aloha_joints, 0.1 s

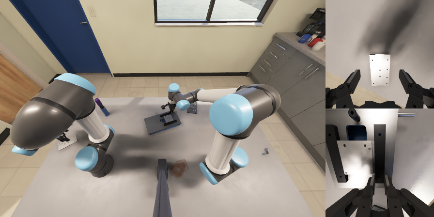R joints 25 16 116 132 91 95, 471 -89 827, 0 -1 -100, 94 33 0, 20. L joints -79 -10 141 130 90 -136, 252 710 848, -1 -1 -100, -83 -55 1, 84. Camera -86 -1 1616, 60 -1 -80, -1 -100 0
[-1.382, -0.181, 2.453, 2.272, 1.574, -2.369, 0.98, 0.428, 0.287, 2.021, 2.311, 1.587, 1.661, 0.23]

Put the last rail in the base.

[-1.382, -0.181, 2.453, 2.272, 1.574, -2.368, 0.98, 0.426, 0.292, 2.023, 2.318, 1.585, 1.659, 0.00]
